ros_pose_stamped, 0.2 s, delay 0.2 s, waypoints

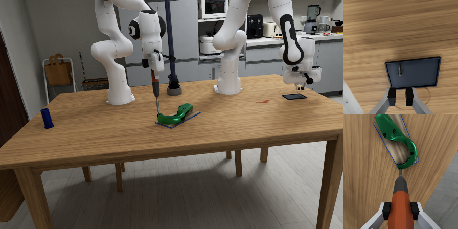R 455 -123 246, 0 1 -100, 97 26 0, 30. L 286 718 55, 0 -1 -100, -12 -99 1, 16. Camera 1608 -130 519, -92 6 -38, 9 99 -7
right_pose: {position: {x: 0.4553, y: -0.1233, z: 0.2459}, orientation: {x: -0.609, y: -0.793, z: -0.005, w: 0.002}}
right_gripper: {position: 0.0305}
left_pose: {position: {x: 0.2859, y: 0.7180, z: 0.0552}, orientation: {x: 0.998, y: -0.060, z: -0.001, w: 0.003}}
left_gripper: {position: 0.0158}

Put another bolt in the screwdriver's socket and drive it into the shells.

right_pose: {position: {x: 0.4553, y: -0.1233, z: 0.2379}, orientation: {x: -0.606, y: -0.795, z: -0.006, w: 0.004}}
right_gripper: {position: 0.0000}
left_pose: {position: {x: 0.2860, y: 0.7177, z: 0.0544}, orientation: {x: 0.998, y: -0.059, z: -0.002, w: 0.003}}
